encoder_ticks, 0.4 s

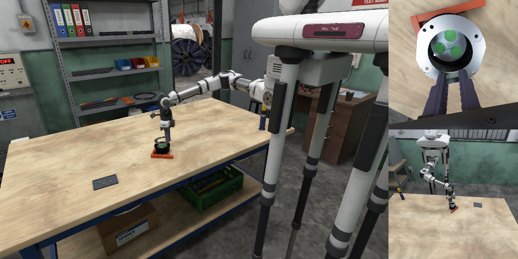R joints 12 92 -105 87 -87 76 26, 725 285 103, 0 0 -100, 75 -66 0, 17. Torso joints 687. Base. Camera -299 784 678, 75 -50 -42, -56 -83 -2
2186,3099,859,3042,1063,2908,2339,17,687,0,0,2048

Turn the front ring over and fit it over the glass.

2178,3091,853,3034,1056,2899,2343,0,687,0,0,2048
